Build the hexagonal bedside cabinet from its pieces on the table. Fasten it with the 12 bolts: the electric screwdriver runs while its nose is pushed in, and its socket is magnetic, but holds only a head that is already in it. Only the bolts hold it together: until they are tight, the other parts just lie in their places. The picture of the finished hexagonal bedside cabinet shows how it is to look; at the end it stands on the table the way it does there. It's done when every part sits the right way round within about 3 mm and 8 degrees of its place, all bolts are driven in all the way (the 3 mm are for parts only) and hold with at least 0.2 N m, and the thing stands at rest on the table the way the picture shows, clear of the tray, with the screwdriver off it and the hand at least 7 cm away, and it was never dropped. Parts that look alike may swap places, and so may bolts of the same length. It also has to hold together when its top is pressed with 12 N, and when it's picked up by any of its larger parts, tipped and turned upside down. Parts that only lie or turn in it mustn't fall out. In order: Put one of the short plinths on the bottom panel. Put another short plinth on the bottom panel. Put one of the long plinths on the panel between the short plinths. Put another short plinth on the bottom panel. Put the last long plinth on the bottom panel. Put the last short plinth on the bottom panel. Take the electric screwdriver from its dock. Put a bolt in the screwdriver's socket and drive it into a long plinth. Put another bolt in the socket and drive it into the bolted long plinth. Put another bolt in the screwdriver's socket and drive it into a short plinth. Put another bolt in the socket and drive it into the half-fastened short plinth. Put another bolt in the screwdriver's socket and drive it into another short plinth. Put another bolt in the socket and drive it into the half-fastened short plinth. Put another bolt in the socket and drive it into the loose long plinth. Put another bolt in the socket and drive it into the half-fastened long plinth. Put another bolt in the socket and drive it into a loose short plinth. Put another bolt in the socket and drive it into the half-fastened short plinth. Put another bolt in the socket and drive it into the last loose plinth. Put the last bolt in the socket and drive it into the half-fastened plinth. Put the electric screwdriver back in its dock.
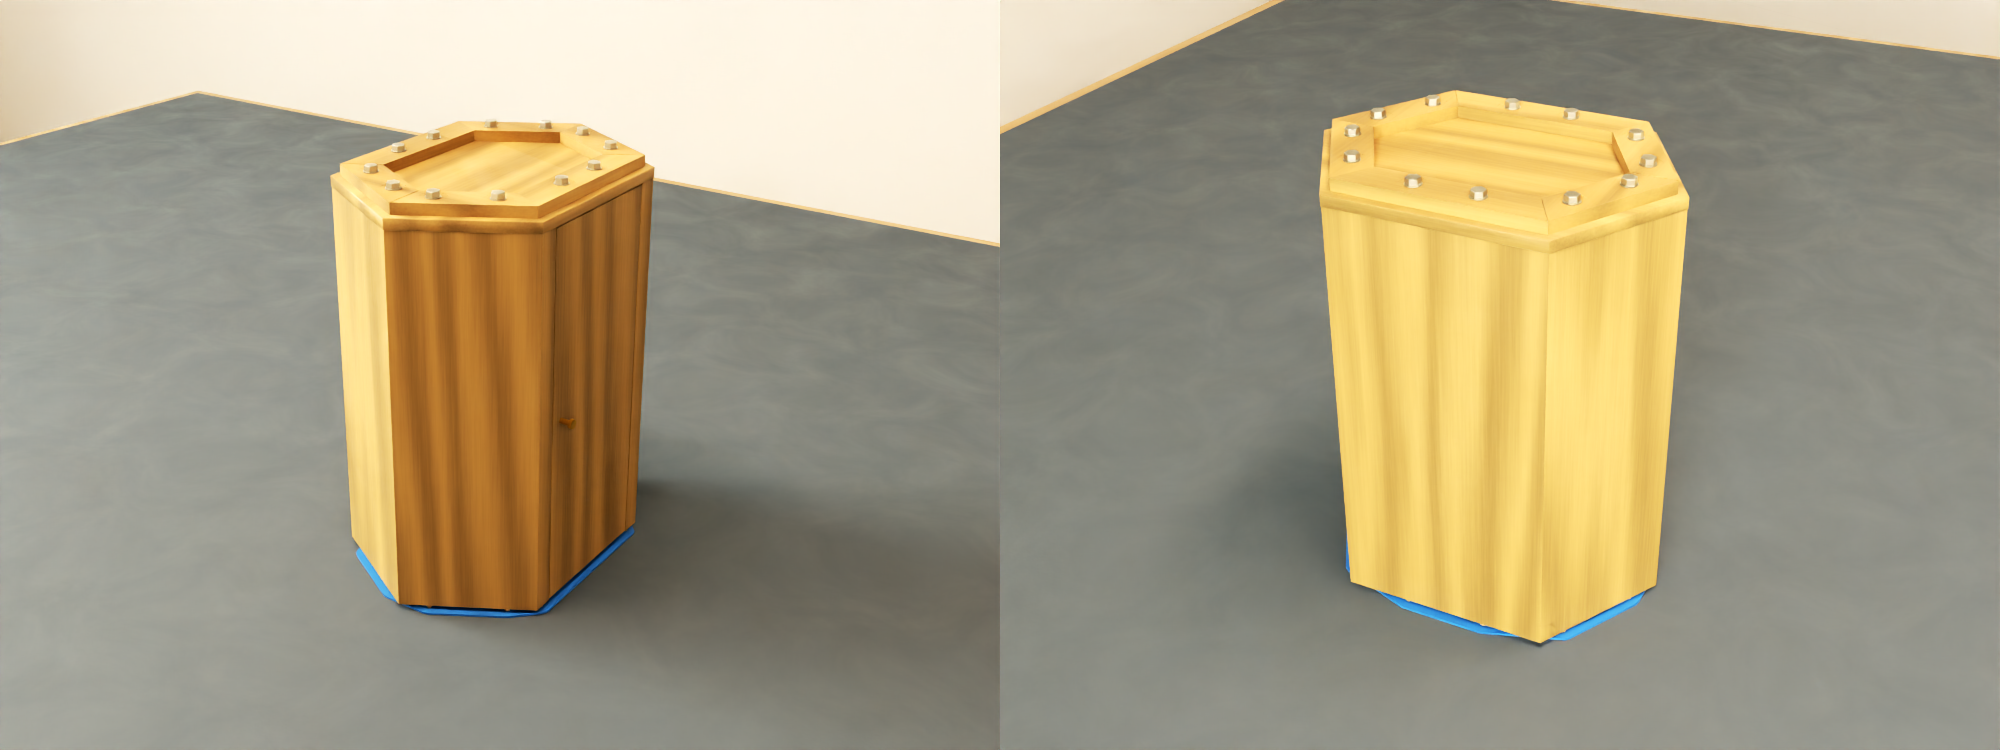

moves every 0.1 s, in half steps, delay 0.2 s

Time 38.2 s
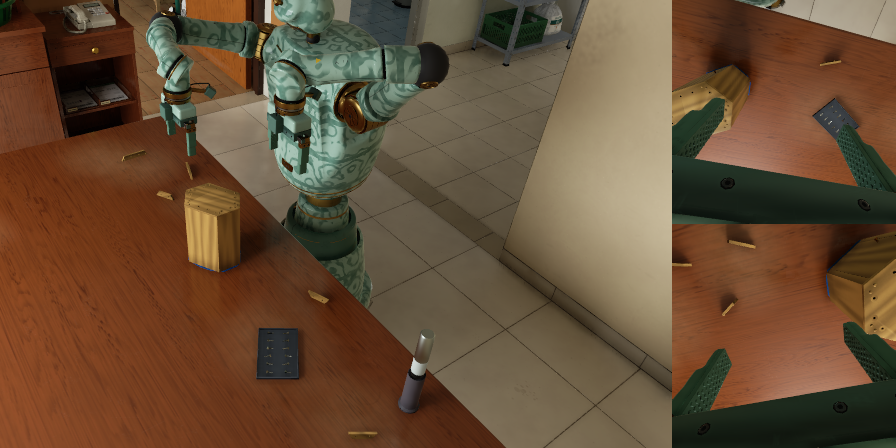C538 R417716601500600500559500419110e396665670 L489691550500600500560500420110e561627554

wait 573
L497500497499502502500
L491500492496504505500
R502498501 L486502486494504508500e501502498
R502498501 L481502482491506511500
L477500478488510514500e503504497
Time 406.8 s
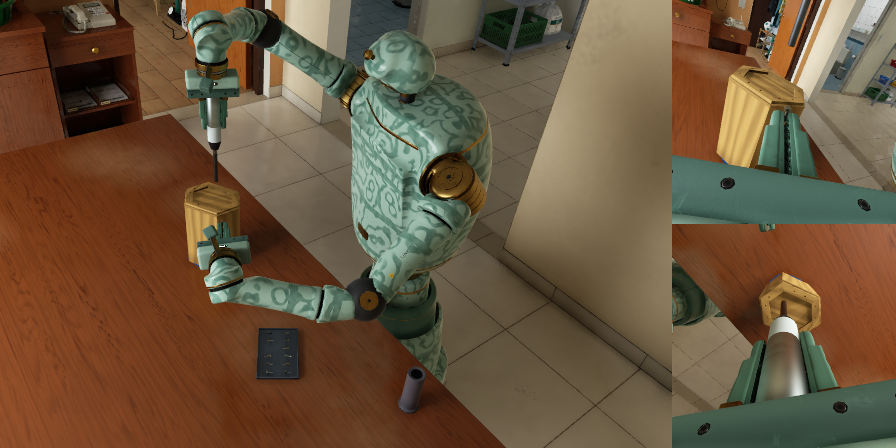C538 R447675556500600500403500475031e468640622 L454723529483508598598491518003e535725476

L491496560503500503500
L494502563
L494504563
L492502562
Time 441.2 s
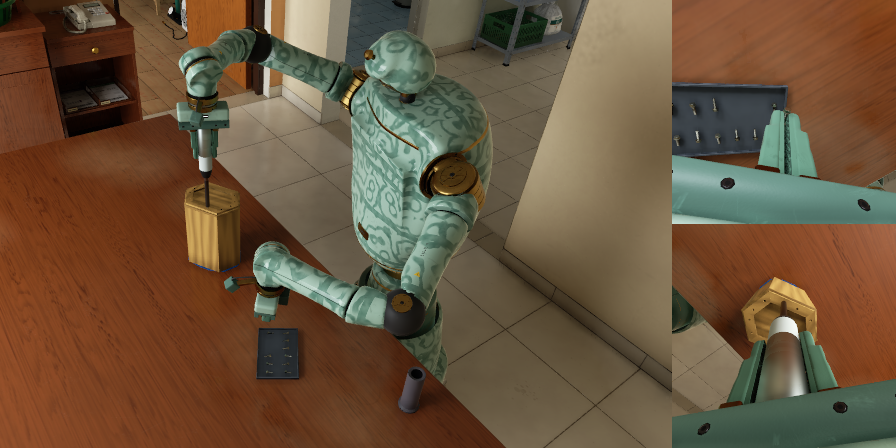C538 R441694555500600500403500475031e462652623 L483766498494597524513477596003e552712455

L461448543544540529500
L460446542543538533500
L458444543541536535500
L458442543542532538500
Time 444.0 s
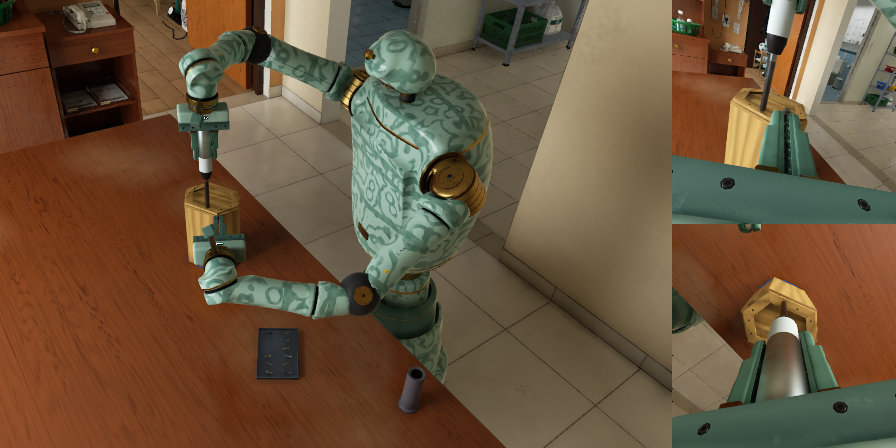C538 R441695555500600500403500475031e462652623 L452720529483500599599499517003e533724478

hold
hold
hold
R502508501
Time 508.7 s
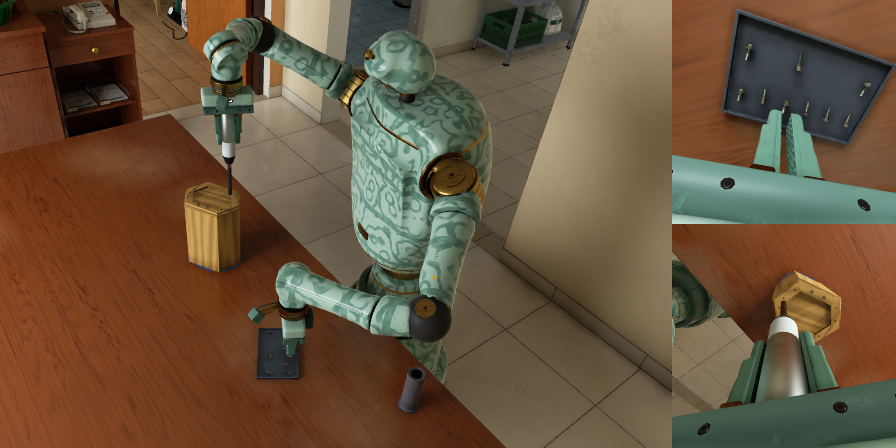C538 R455685558501600500403501475030e464647628 L499776480501600500487500599008e563709450

R501516498 L502514501
R501510498 L502512501
R502506501 L503508500
R502504501 L503508500
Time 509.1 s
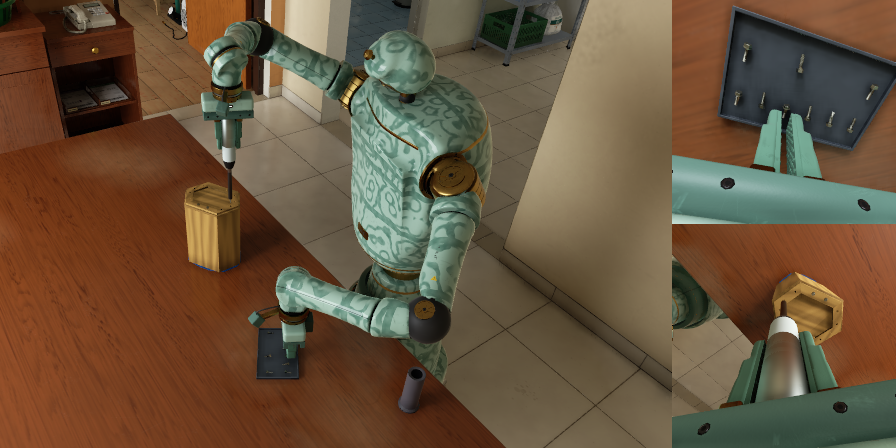C538 R455689558501600500403501475030e463649628 L499779481501600500487500599008e564711450

R503506503 L502508501
R503506503 L502506501
R502506501
R503504500
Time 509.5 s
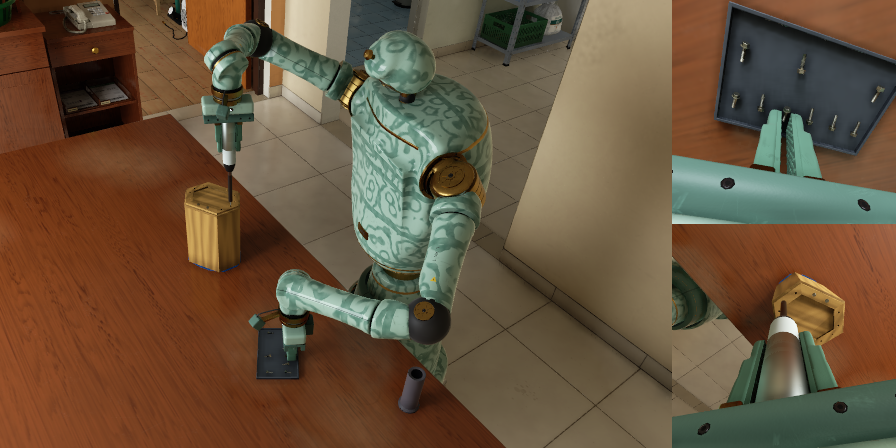C538 R455691558501600500403501475030e463650628 L500781481501600500487500599008e564712451

L502502501500500500497
hold
hold
hold
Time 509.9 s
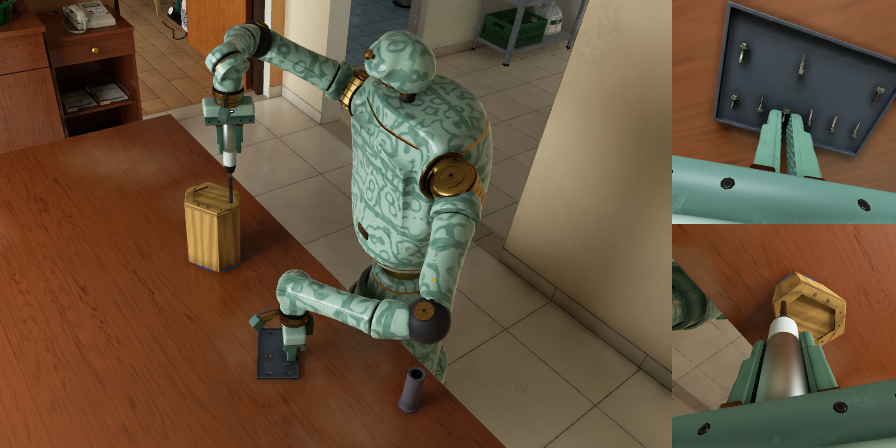C538 R455691558500600500403500475030e462650628 L500781481500600500487500599003e564712451

hold
L500502500500500500496
hold
hold
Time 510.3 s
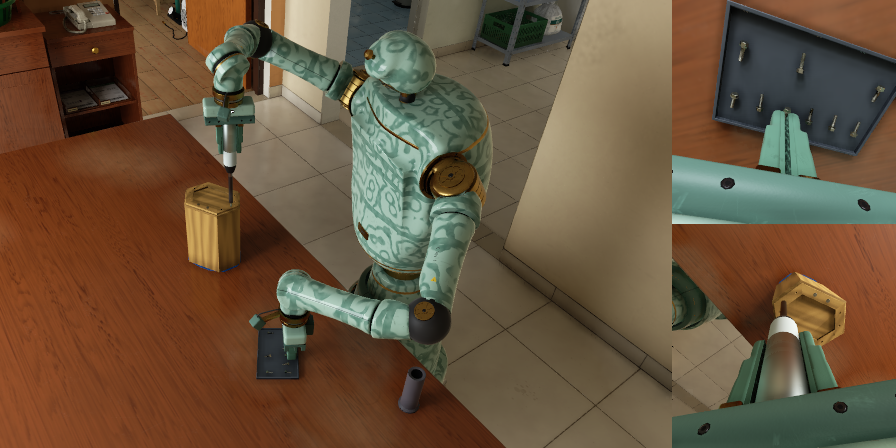C538 R455691558500600500403500475030e462650628 L500781481500600500487500599002e564712451

L500502500500500500509
hold
hold
hold
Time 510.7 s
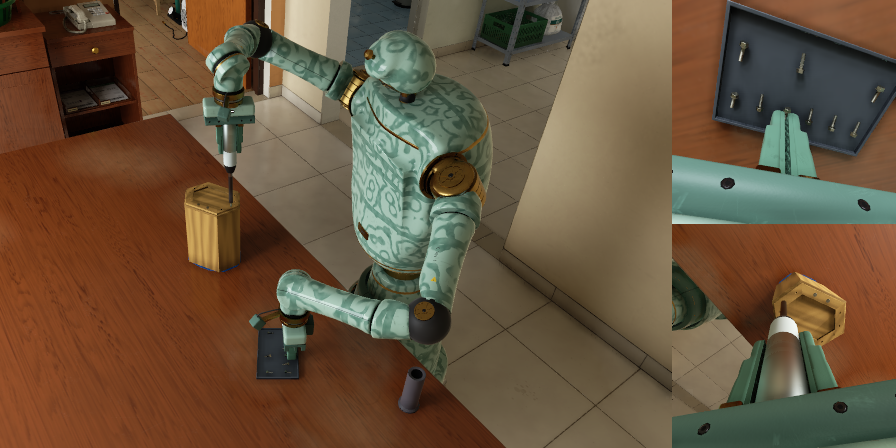C538 R455691558500600500403500475030e462650628 L500781481500600500486500599002e564712451

hold
L501502498500500500509
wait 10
R500500500
R502498501
R502496501
R499496502
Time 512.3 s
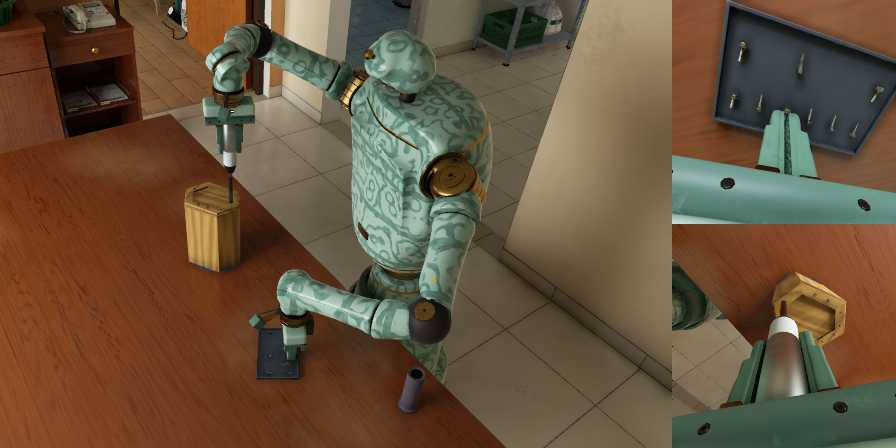C538 R455692558500600500403500475030e462650628 L500781481500600500487500599003e564712451

R496496502
hold
R499496502
R502498501
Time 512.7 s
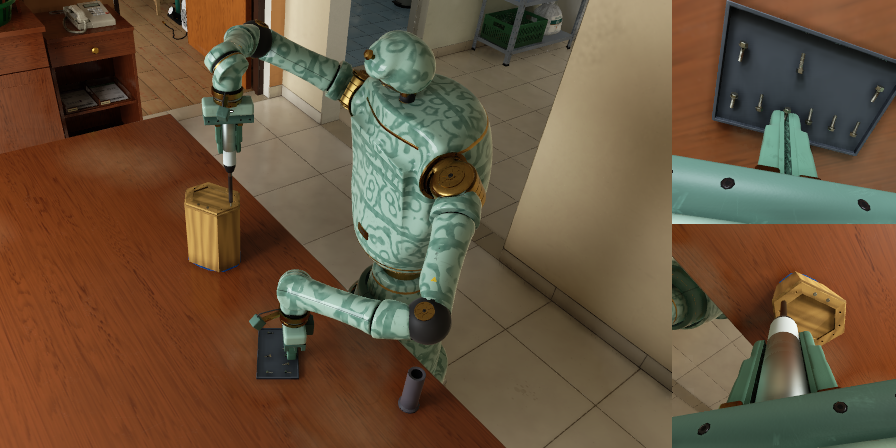C538 R455691558501600500403501475030e462650628 L500781481500600500487500599003e564712451

R504500501
R504500498
R504500498
hold
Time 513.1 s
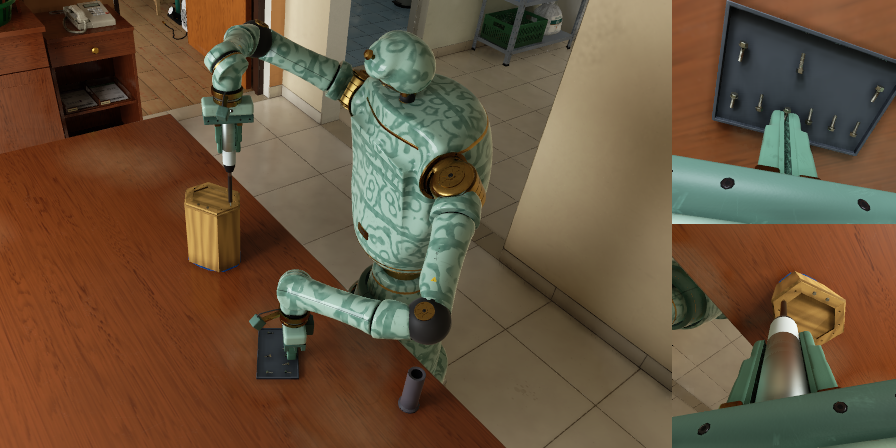C538 R455691558501600500403501475030e462650629 L500781481500600500487500599003e564712451

hold
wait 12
R501500498
R500498497
R501498496
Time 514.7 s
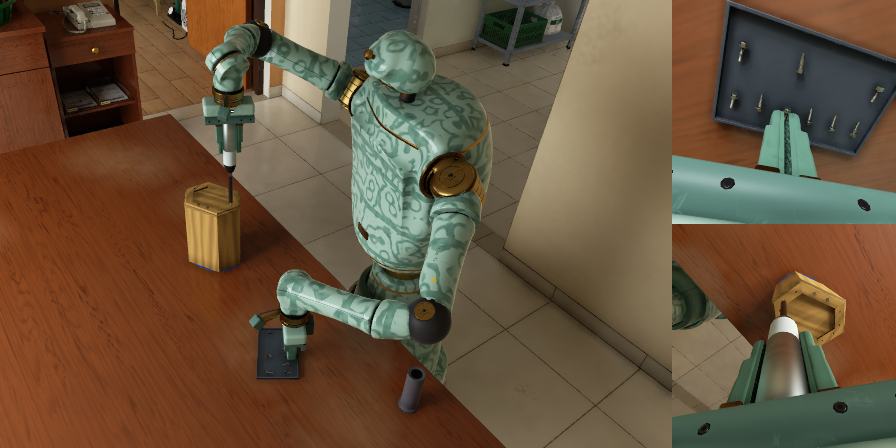C538 R455691558500600500403500475030e462650629 L500781481500600500487500599003e564712451

R500498497
R500496497
hold
hold
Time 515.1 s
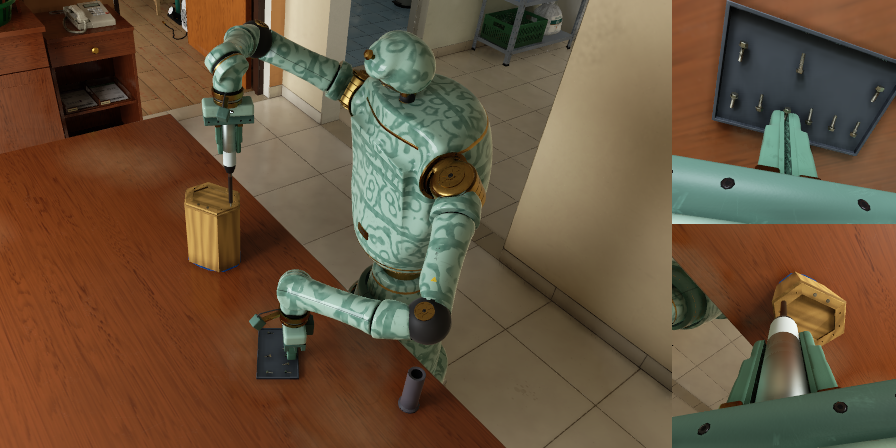C538 R455692558501600500403501475030e462650628 L500781481500600500487500599003e564712451

R503498503
R503500503
R502502501
hold
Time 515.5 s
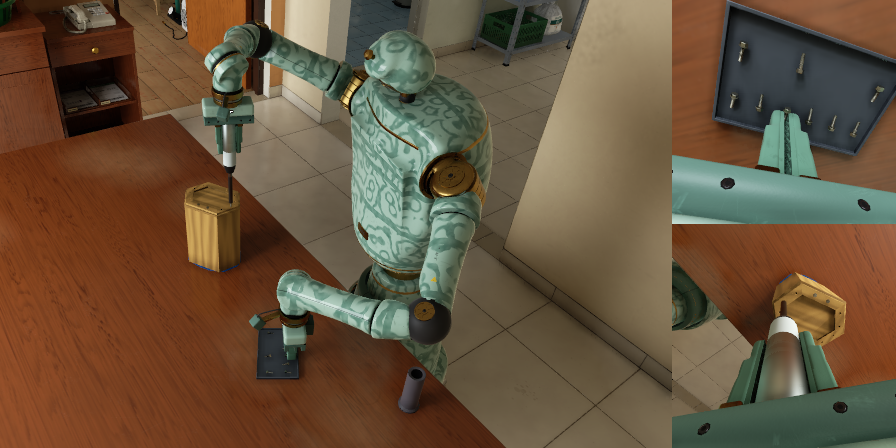C538 R455692558501600500403501475030e462650628 L500781481500600500487500599003e564712451

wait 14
R497498503
R497496503
R497496500
R501496496
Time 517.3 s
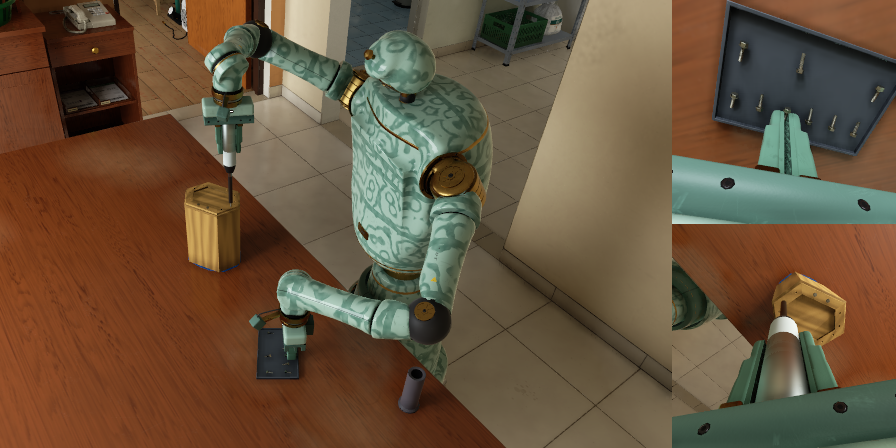C538 R455692558501600500403501475030e462650628 L500781481500600500487500599003e564712451

hold
R505496497
R506498500
R504498501
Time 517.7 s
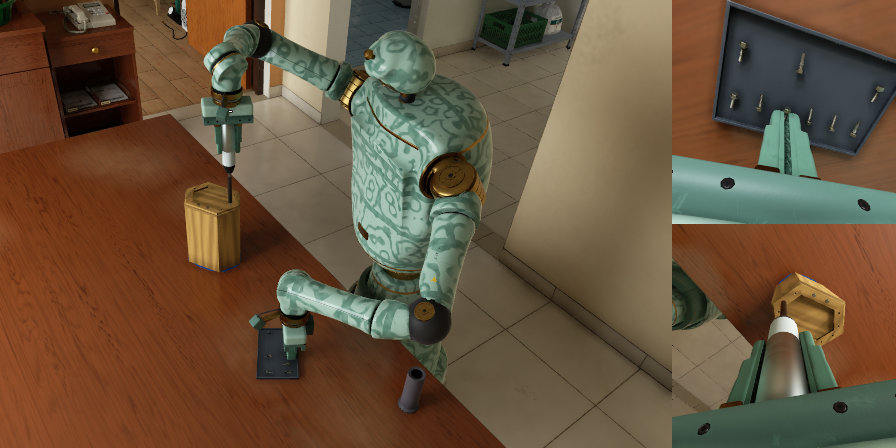C538 R455691558501600500403501475030e463650628 L500781481500600500487500599003e564712451

R502498504
R502496504
R500496506
R499498504
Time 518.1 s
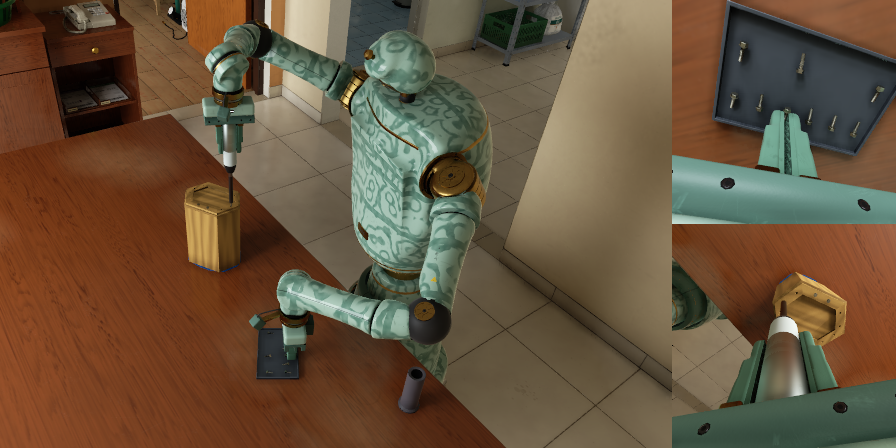C538 R455691558501600500403501475030e462650628 L500781481500600500487500599003e564712451

R496498502
hold
R500498497
R503500497
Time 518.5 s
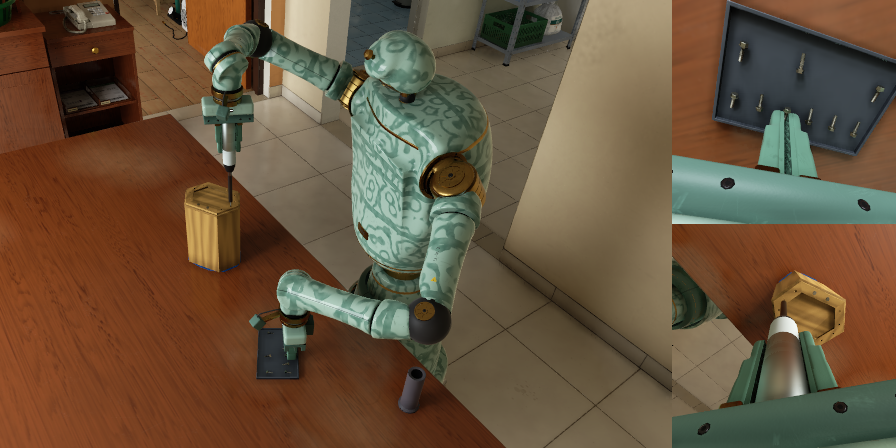C538 R455691559501600500403501475030e462650629 L500781481500600500487500599003e564712451

R503502497
R504502498
hold
hold
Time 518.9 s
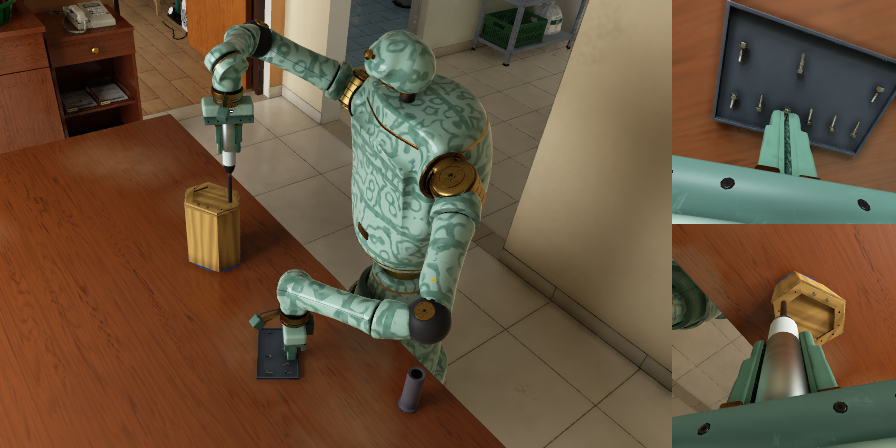C538 R455691558500600501403500475030e462650628 L500781481500600500487500599003e564712451

hold
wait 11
R501500498
R503498497
R504496498
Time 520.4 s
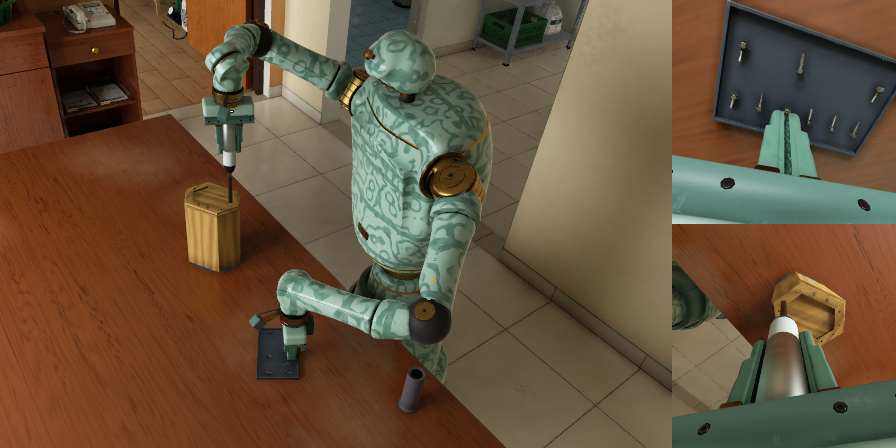C538 R455691558500600500403500475030e463650628 L500781481500600500487500599003e564712451

R506494502
R505494504
R500496506
R498498506
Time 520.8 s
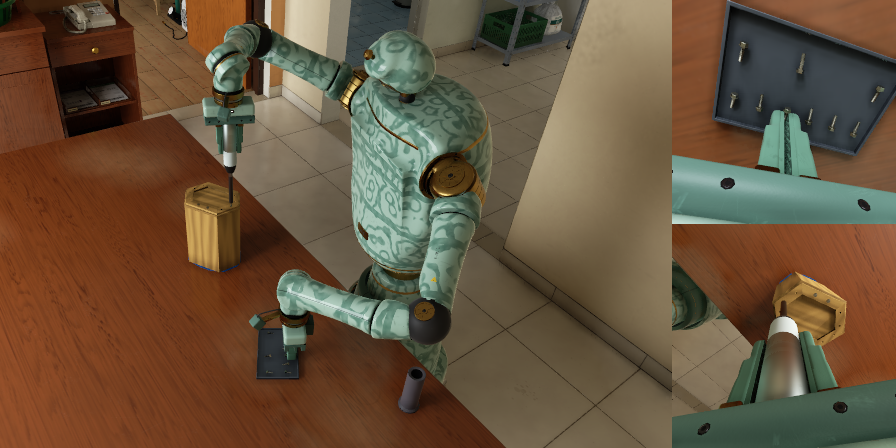C538 R456691558500600500403501475030e463650628 L500781481500600500487500599003e564712451

R497498503
R497498500
R495498496
R498498493
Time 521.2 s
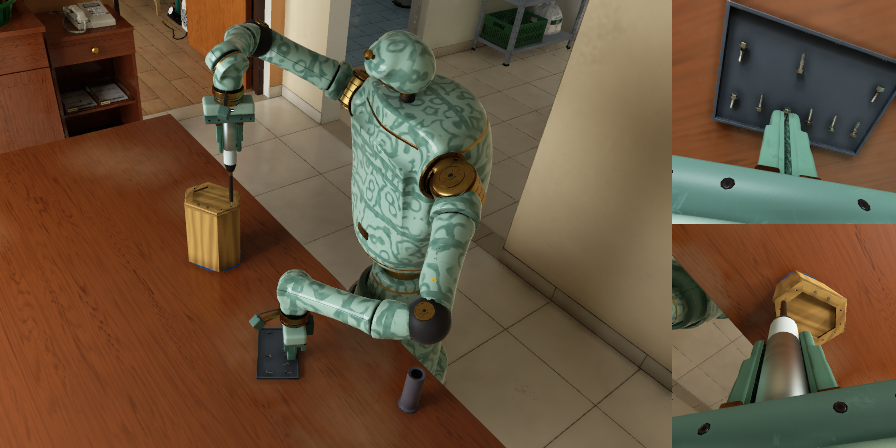C538 R455691559501600500403501475030e462650629 L500781481500600500487500599003e564712451

R501500493
R504498495
R505498497
R506498500
